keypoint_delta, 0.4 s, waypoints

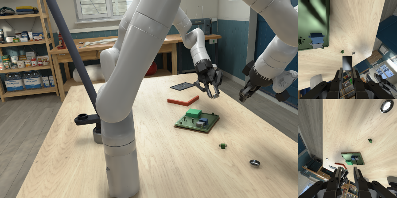R 314 292 781, -10 76 64, -80 33 -51, 30. L 243 339 964, 12 62 -77, 87 -44 -22, 20. Camera 1265, -2 34 94, 100 7 0

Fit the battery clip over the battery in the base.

R477469533513561409515540398 L458498504482575574492557585
